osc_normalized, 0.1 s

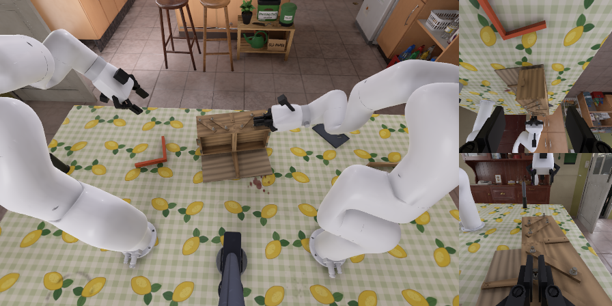R 468 -91 185, -5 98 -17, 100 5 0, 6. L 479 353 256, 0 -57 -82, 100 0 0, 75. Camera -89 3 796, 55 2 -83, 4 -100 0

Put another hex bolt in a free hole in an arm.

[0.000, 0.000, 0.000, 0.000, 0.000, 0.000, 0.55, 0.000, 0.000, 0.000, 0.000, 0.000, 0.000, -0.69]
